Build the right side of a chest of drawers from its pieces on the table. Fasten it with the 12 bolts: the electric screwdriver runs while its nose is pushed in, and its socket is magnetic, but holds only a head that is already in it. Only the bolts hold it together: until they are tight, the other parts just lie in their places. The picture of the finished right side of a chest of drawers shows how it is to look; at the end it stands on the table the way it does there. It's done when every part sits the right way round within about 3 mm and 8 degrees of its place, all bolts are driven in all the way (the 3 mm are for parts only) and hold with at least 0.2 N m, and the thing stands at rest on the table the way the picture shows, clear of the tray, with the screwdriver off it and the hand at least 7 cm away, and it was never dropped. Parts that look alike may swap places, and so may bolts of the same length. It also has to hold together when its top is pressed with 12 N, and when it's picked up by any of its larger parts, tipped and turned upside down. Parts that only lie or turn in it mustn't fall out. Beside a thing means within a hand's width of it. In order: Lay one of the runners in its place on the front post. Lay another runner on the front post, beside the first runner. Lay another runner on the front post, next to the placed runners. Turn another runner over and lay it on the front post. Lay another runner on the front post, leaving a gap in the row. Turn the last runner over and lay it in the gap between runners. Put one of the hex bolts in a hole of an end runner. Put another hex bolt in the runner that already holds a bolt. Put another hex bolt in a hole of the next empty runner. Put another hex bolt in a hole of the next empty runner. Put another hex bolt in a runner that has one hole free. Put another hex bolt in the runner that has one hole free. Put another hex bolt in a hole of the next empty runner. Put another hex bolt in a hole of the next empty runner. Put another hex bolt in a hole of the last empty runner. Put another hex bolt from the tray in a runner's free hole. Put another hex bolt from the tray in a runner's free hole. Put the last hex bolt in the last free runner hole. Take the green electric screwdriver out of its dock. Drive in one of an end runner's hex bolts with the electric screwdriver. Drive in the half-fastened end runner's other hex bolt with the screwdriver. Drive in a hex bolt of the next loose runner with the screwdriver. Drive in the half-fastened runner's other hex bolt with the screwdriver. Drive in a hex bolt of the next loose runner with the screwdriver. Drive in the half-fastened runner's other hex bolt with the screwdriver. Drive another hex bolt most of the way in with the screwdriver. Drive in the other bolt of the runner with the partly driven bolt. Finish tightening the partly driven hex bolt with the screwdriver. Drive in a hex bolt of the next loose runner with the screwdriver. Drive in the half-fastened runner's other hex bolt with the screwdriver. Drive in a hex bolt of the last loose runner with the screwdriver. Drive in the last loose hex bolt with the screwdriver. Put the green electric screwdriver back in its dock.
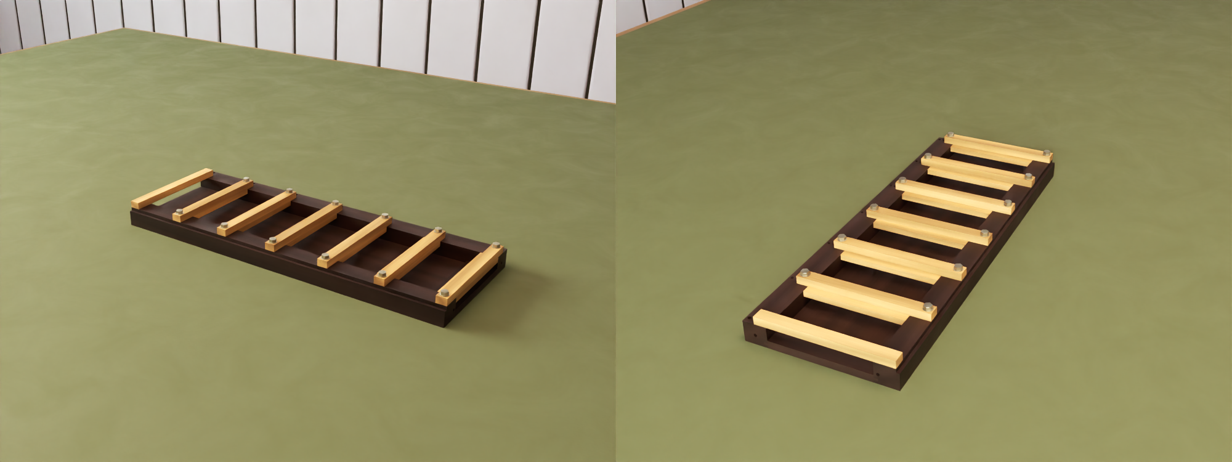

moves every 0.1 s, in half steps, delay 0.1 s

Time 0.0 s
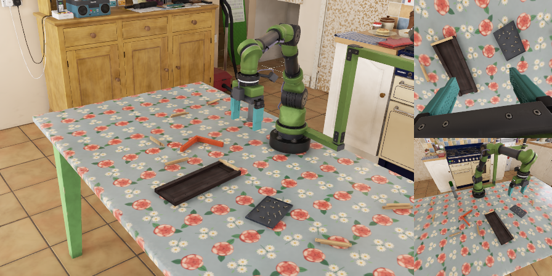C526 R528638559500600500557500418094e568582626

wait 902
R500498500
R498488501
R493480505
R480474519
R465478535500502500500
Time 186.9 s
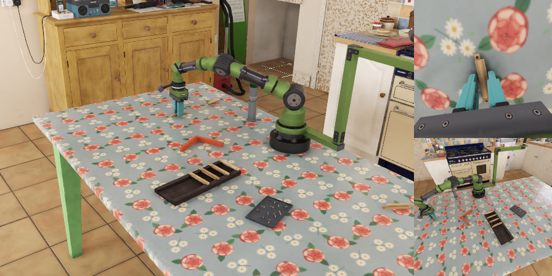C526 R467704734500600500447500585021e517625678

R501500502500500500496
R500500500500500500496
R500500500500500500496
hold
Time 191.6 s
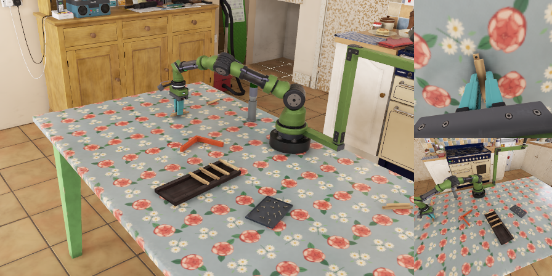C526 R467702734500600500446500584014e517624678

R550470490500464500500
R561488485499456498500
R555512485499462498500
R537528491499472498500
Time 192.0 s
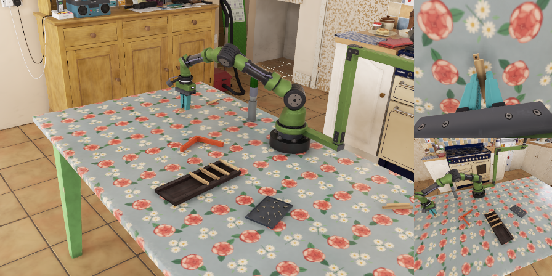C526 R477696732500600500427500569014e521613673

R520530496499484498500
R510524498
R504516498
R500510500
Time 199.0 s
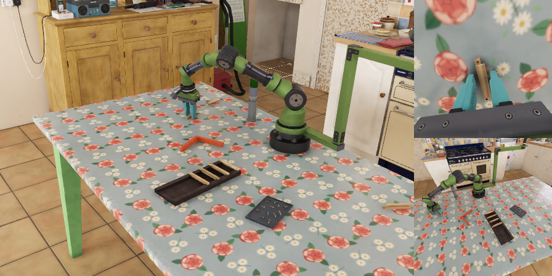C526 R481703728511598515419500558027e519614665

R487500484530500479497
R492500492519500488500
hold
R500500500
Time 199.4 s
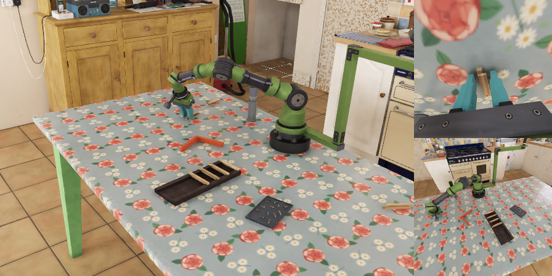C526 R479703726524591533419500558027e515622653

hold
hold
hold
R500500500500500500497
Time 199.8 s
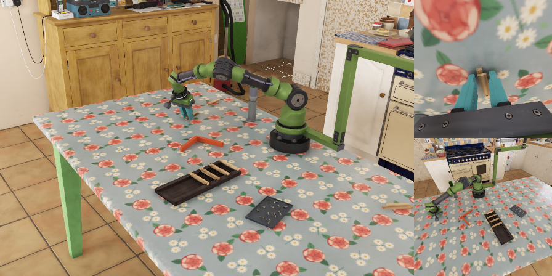C526 R479703725523591533419500558024e515623653

hold
R500500500500500500497
hold
R501500502500500500497
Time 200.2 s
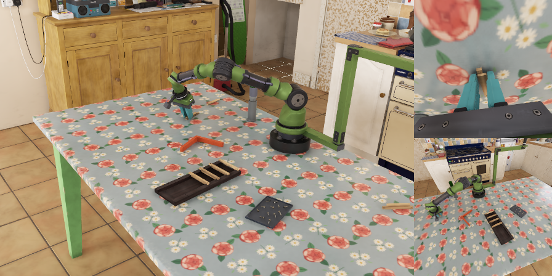C526 R479703725523591533419500558018e515623653

hold
R500500500500500500497
hold
R500500500500500500497
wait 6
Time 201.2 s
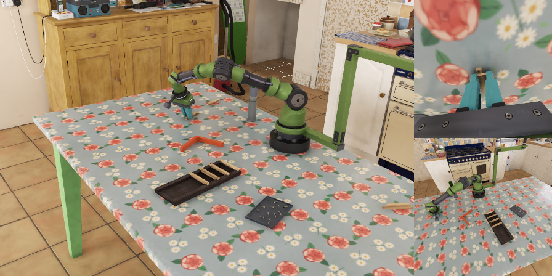C526 R479703726523591533419500558015e515623653

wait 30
R498494496499498498500
R499486494499494498500
R496476486500484496500
R494472476501472493500
R493470464502462490500
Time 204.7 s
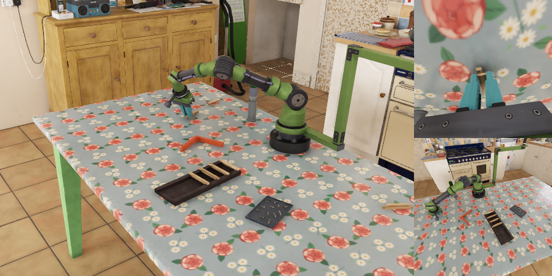C526 R478700724523591534415501553015e516620652

R492470456502454488500
R492472451502448484500
R492474451505446481500
R491478449505448481500
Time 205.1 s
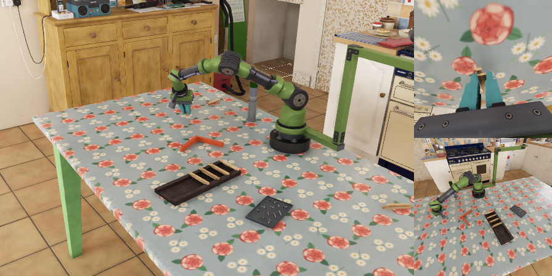C526 R477694715518589543403509523015e521613643

R491482449504448479500
R489484448506448478500
R488484446508450477500
R488484446509452475500
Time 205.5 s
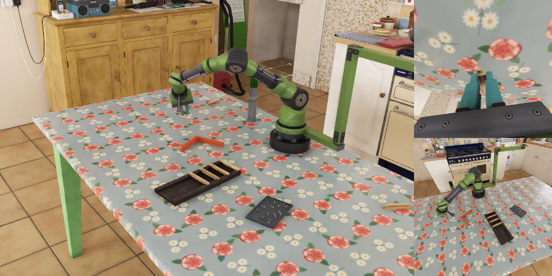C526 R475689704512584552404524484015e526608634

R489486448510452472500
R490488450510452472500
R491488447510452472500
R491488447511454469500
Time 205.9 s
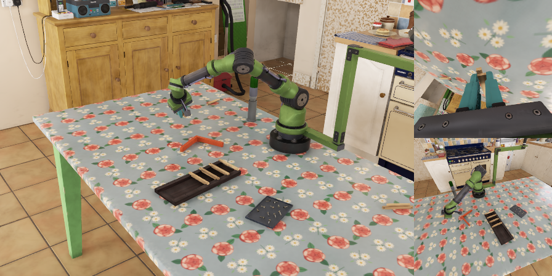C526 R473686693507578562422543454015e531607626

R491488447513456469500
R491488447513456469500
R492488445512456467500
R494490444514458466500
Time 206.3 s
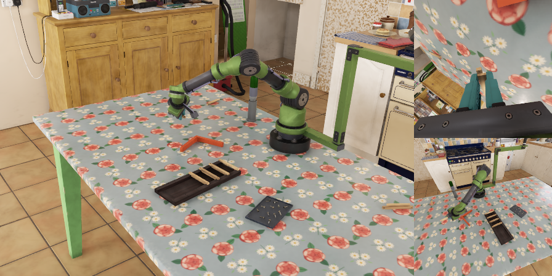C526 R471684681501571570454563437015e536606620

R494492446516460465500
R494494446517460462500
R494494446517462462500
R494494446516464461500
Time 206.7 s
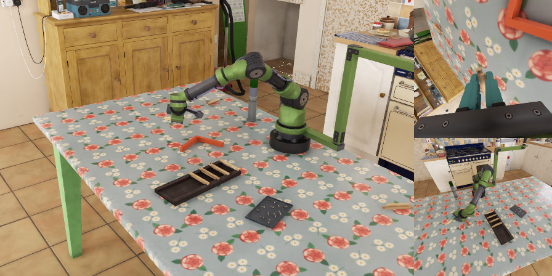C526 R470682669496563577493577437015e539608614

R494494446518464460500
R495494448520466459500
R495496448520466459500
R497498447519468457500
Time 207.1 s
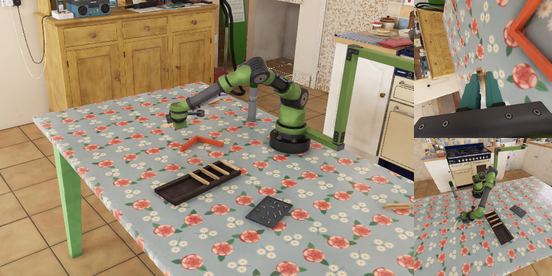C526 R469680658492554584533581451015e541611609

R500500448521470456500
R498500449521472456500
R496500450522472456500
R497500447522474456500
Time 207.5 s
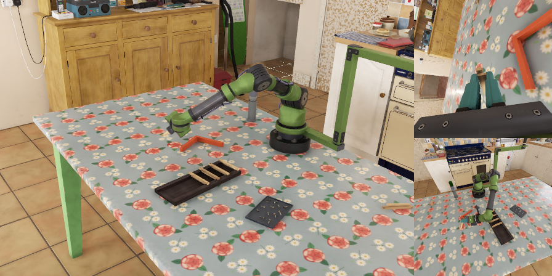C526 R468680646488544589566570474015e542616604

R497502447522476454500
R494502450523476453500
R495506452523478453500
R497508451523480453500
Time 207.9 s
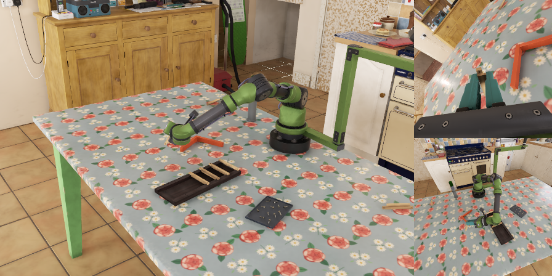C526 R468680637484535592587549496015e543624600

R499510452523482453500
R500514459521486458500
R499516468518490466500
R500516480512492477500
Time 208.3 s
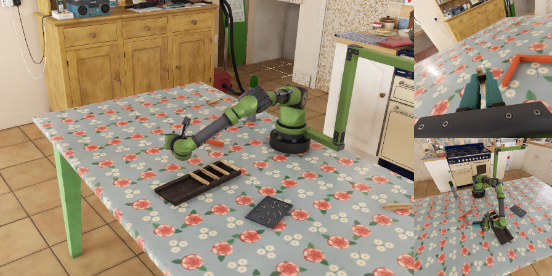C526 R467682625481523595598512517015e543633596

R500516489506496489500
R501514491498498494500
R501510491490498496500
R503508486476500495500
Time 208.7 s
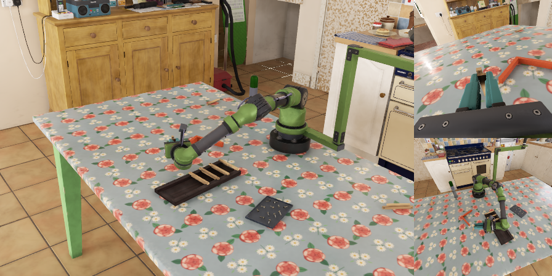C526 R467685622480520596598500521015e542638595

R505512476465500493500
R505514472457500490500
R507516471452500490500
R507518471450500491500
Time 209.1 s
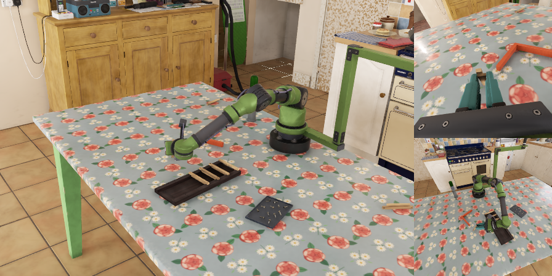C526 R468688617481543588598499521015e542629598

R507520471450500491500
R505522472450500489500
R506524473450500489500
R505528476450500489500
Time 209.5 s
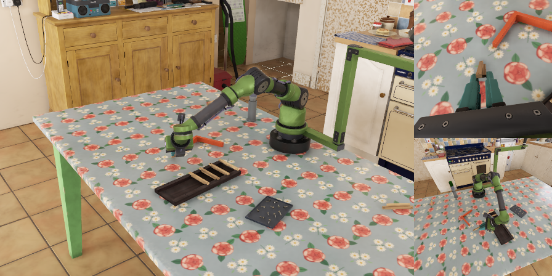C526 R470692611486573567598500521015e540617606

R504530479450500489500
R503530481450500491500
R503532481450500491500
R503530486452500490500
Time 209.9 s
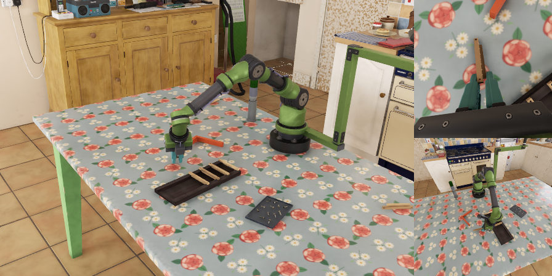C526 R471698606493593536598500521015e537608617

R500528489455500491500
R499522494466500493500
R498516496479500496500
R499508498488500498500
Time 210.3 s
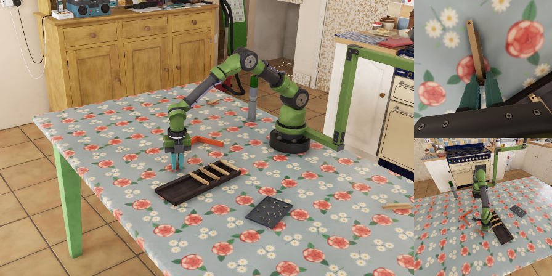C526 R471704603499600505598500521015e531605628

hold
hold
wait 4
R500500500500500500512
hold
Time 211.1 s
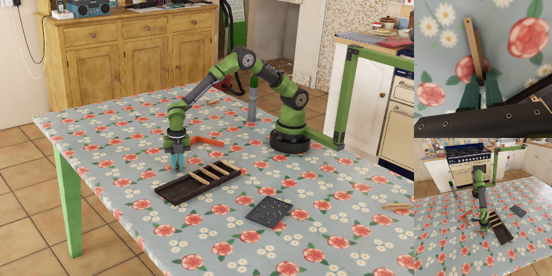C526 R471705603500600500598500521015e530605630

hold
hold
hold
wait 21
R498500505
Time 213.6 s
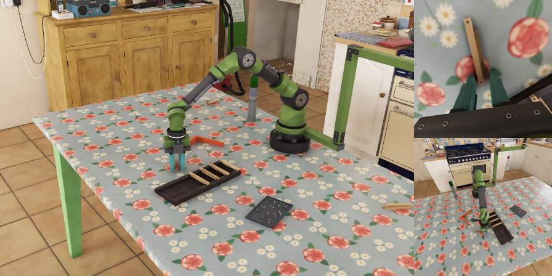C526 R471705603500600500598500521027e530605630

R497496514
R494496527
R491498541
R490502543
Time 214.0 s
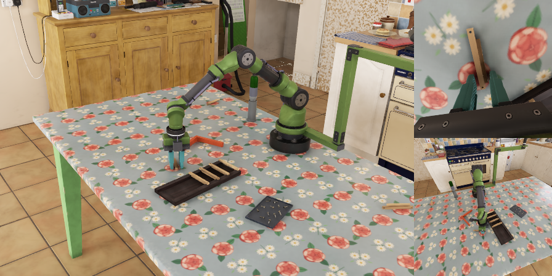C526 R470704607500600500598500521027e530604632

R493504534
R497506523
hold
hold
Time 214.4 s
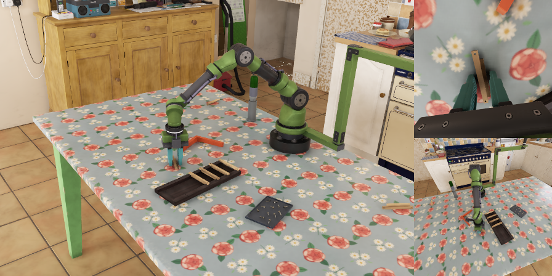C526 R469705613500600500598500521027e529604636

R500500500500500500484
hold
hold
hold
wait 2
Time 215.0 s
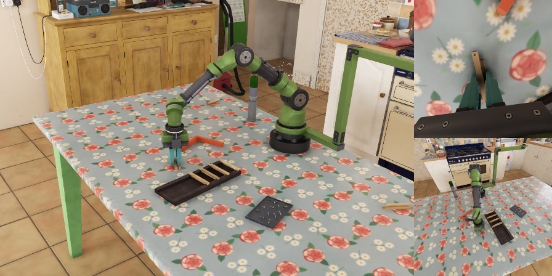C526 R469705613500600500598500521015e529604636

hold
R500500500500500500495
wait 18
R500494500
R501484497
R504470485500496500500
R509456470501490502500
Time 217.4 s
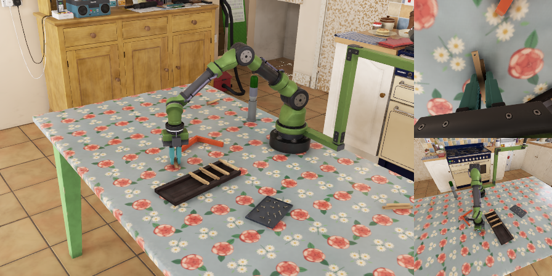C526 R469703613500600500598500522014e530603636

R517450447503482501500
R524452424503472501500
R529464409503468501500
R529474405503466503500
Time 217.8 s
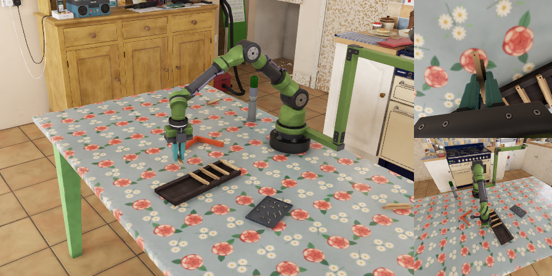C526 R473694602499600501594500534014e535599633

R530492402505464502500
R532508402503464501500e510524446
R529524416503470501500
R521534437503478501500
